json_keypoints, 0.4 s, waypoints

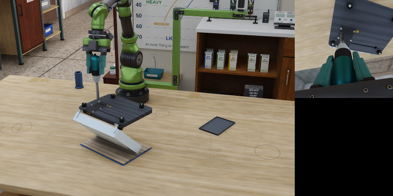R 449 -3 309, 27 0 -96, 1 100 0, 39. Camera 1824 575 840, -88 -24 -40, -26 97 -1
{"arm": {"points": [416.0, -2.5, 424.7, 448.5, -32.6, 309.3, 449.0, 26.8, 309.2]}}

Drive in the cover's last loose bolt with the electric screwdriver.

{"arm": {"points": [413.3, -2.6, 422.4, 445.6, -27.7, 306.9, 446.0, 21.6, 306.9]}}
